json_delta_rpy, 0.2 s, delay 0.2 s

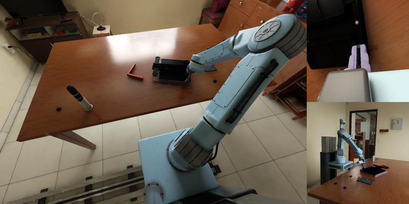R 551 -225 68, 50 -15 -85, -36 -93 -5, 6. Base. Camera 7 168 642, 52 -13 -84, -24 -97 0

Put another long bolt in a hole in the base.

{"arm": {"grip": 0.29}}
